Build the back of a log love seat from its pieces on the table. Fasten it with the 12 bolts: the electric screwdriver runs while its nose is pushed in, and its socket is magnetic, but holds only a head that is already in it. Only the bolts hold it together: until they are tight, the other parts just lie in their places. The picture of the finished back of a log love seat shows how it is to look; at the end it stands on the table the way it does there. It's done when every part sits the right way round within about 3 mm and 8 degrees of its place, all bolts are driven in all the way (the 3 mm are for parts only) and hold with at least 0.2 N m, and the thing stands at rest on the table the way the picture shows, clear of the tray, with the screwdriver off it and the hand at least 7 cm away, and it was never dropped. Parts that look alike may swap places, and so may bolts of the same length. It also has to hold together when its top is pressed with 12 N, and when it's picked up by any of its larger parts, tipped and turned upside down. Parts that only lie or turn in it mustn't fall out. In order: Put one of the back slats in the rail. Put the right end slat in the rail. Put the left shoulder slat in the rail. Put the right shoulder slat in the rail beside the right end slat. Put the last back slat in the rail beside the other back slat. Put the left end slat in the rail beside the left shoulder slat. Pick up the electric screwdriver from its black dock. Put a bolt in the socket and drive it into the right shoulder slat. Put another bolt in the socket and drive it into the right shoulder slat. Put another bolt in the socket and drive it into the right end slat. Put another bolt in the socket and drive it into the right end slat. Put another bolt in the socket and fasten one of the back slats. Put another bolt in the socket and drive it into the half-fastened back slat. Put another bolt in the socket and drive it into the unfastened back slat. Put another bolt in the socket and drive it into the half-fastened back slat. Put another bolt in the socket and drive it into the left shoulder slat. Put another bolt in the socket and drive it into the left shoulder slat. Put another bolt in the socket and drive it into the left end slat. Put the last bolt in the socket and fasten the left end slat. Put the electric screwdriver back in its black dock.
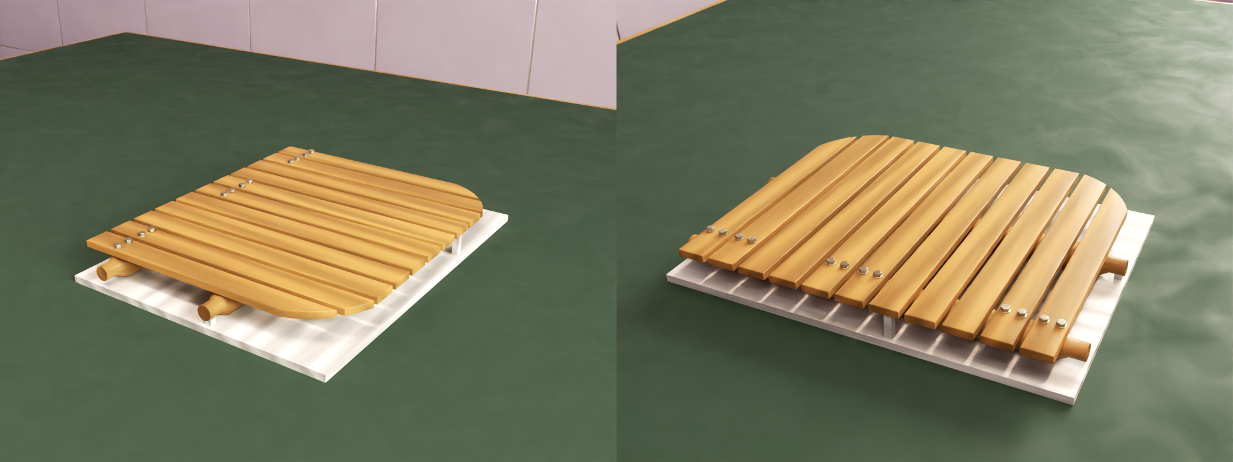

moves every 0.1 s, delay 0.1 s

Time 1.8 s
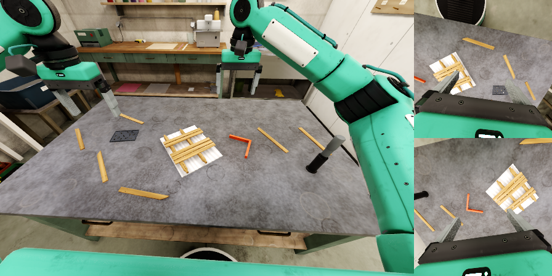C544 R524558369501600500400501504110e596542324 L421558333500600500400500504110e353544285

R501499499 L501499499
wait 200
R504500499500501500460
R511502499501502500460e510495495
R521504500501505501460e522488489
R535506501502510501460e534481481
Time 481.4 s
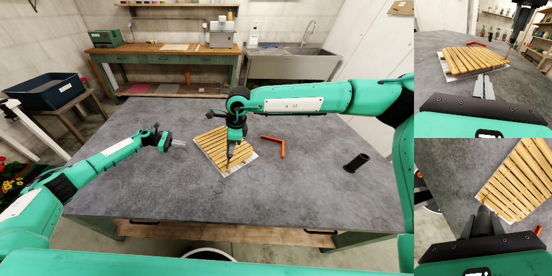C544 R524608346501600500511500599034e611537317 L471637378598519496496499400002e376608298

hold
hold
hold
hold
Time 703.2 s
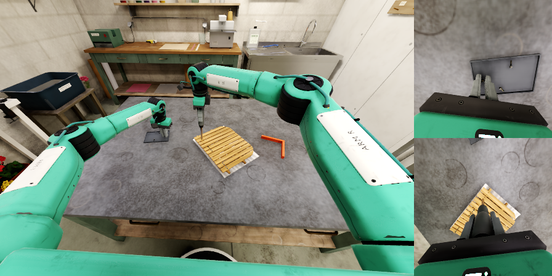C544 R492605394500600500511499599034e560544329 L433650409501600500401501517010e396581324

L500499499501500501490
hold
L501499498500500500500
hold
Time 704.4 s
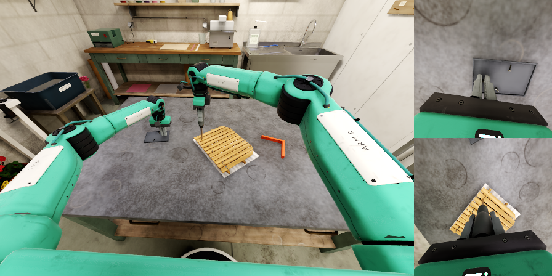C544 R492605394500600500511499599034e560544329 L432648409500600500400500495006e395580323

L499501499500486500500
L499502499500488500500
L500503498501492501500
L500503498501496501500
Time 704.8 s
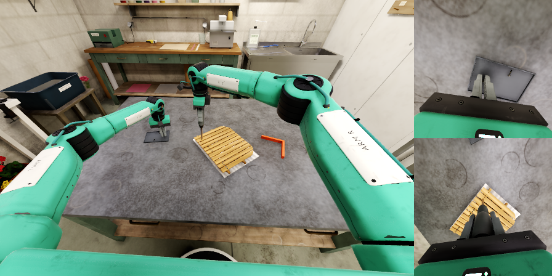C544 R492605394500600500511499599034e560544329 L432649409500600500403500476006e395580323

L501503498500499500515
L501501499500500500504
L501499499500500500500
L501494499
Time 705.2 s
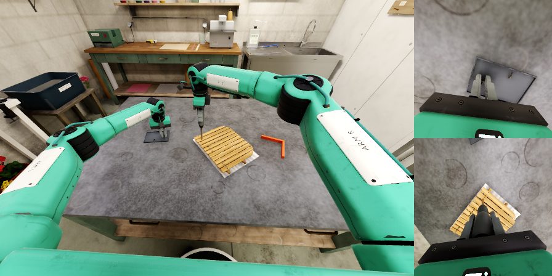C544 R492605394500600500511500599034e560544329 L432650408500600500403500474010e395581323

L501490500
L499489506502500501500
L497490512504500501500
L497492513504500501500
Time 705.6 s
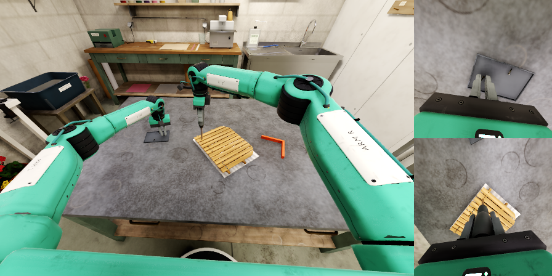C544 R492605394500600501511499599034e560544329 L431647411499600502403500474010e395580324

L498495509503500501500
hold
L500499500
hold
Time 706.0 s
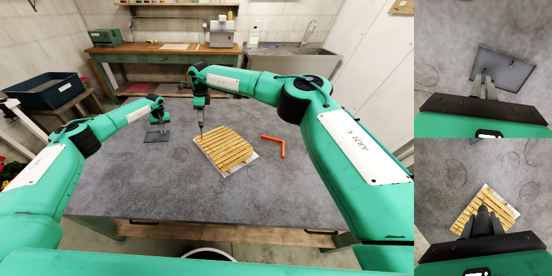C544 R492605394500600500511499599034e560544329 L430646414498600505403500474010e397579325

hold
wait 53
L502499497500504500500
R501500498 L503500495500510500500
L503502494500515500500
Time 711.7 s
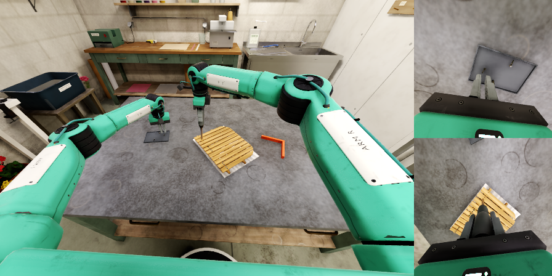C544 R492605394500600500511499599034e560544329 L430646414499600505403500476010e397579325

R501501498 L502503496500518500500
L502505498500516500500
R501500499 L502507499500511500500
L501507499500505500500
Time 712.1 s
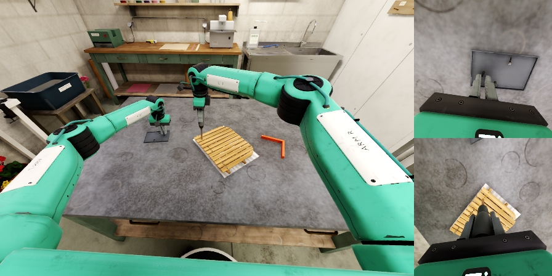C544 R492606394501600501511499599034e560544329 L431648413500600505400500499010e396580324

L500504499
R500500498 L501502499
hold
L501501499
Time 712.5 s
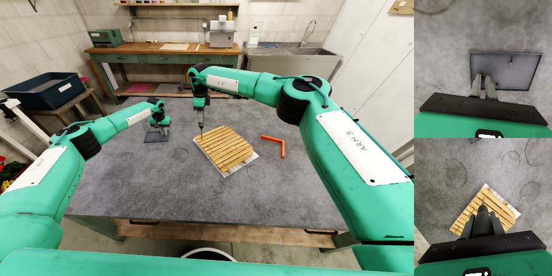C544 R492606394501600501511499599034e560544330 L431650413500600505400500503010e397581324

L501501499500500500490
hold
hold
hold
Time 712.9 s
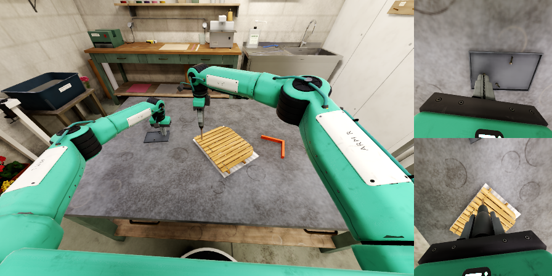C544 R492606394501600501511499599034e559544330 L431650413500600505400500504002e397581325

hold
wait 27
R501500499
R501501499 L501496498
R501502499 L502489497500499499500
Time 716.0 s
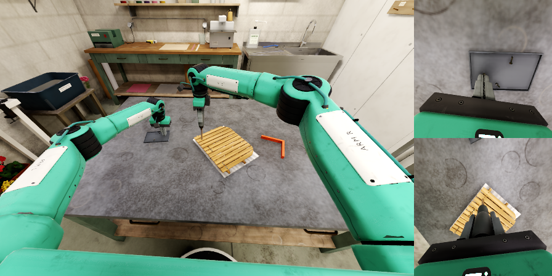C544 R492606394501600501511499599034e559544330 L431650413500600505400500504002e397581325

R501503499 L509484491500493493500
R501504499 L518484482498485486500
R501504499 L523489477496479480500
L526492477493476476500
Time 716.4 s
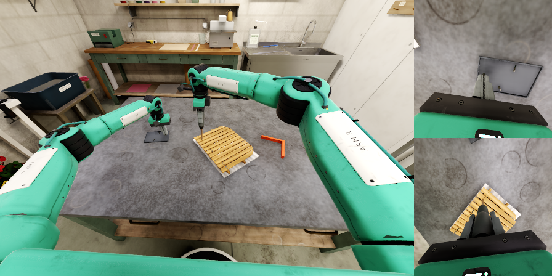C544 R492607394501600500511499599034e560545330 L436645408513599505402514489002e392580322

R501503499 L526495478490474475500
L526496478487473474500
L524496479485475474500
R502503499 L523495480483476473500
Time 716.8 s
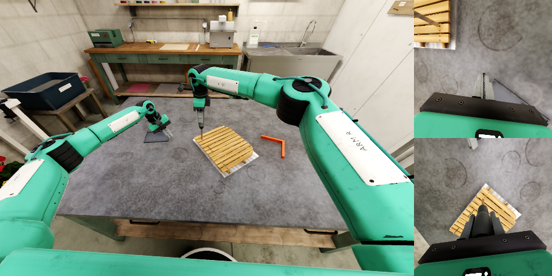C544 R492607394501600500511500599034e560545330 L447643400546589502423541450002e383587315

L523495482480477474500
R501503499 L522494482478479474500
L522493481477481475500e496521486
R501503499 L522493480475483475500
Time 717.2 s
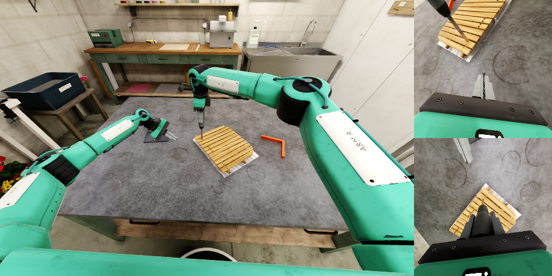C544 R492607394500600500511500599034e560545330 L456641392576565499462544419002e379596307

L522493479474486475500
L523493478473489476500
R501503499 L521494479476492480500
L519495481480495484500
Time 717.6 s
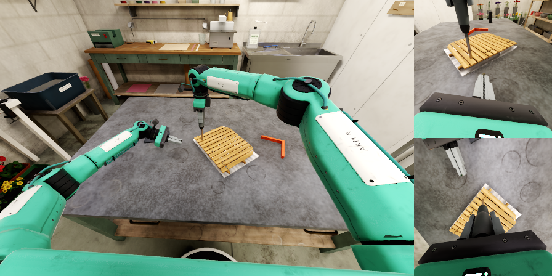C544 R492607394500600500511499599034e560545330 L465638384594534497491517402002e378606301

R501503499 L515495485487497489500
L511496489492499493500
R501503499 L506498493496499497500
hold
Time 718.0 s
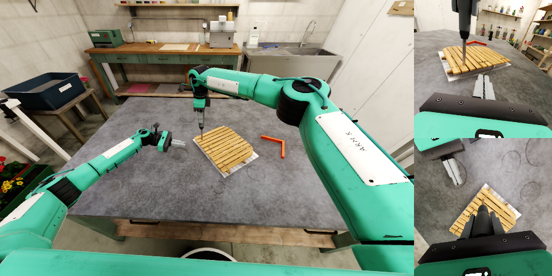C544 R492607394500600500511499599034e560545330 L471637378598520496496500400002e378612297

R501503499 L501499499500500500500
hold
R501503499
L501499499
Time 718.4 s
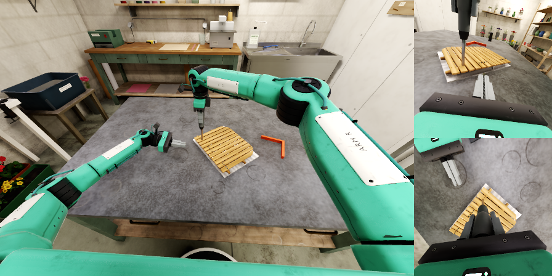C544 R492608394500600500511500599034e560546330 L471637378598519496496500400002e378612296

R501503499
hold
R501503499
R501504499
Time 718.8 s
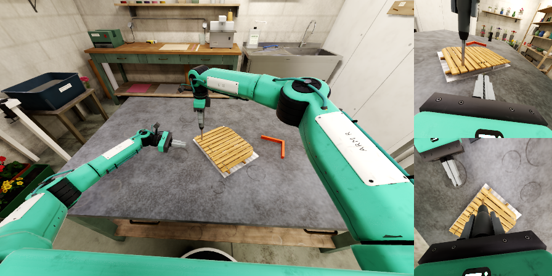C544 R492608394500600500511500599034e560546330 L471637378598519496496500400002e378612296

hold
hold
hold
hold
